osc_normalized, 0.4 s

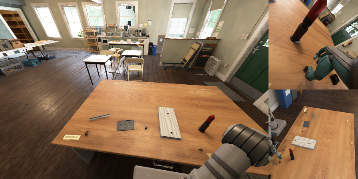R 380 -405 67, -1 1 -100, 89 -46 -1, 17, tips 14 19 90, 14 60 92, 6 36 62. Base. Camera 26 169 732, 80 11 -59, 13 -99 0

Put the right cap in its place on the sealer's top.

[0.006, -0.071, -0.173, 0.001, 0.004, -0.015, 0.57, 0.000, 0.000, 0.000, 0.000, 0.000, 0.000, 0.000, 0.000, 0.000, 0.000, 0.000, 0.000]
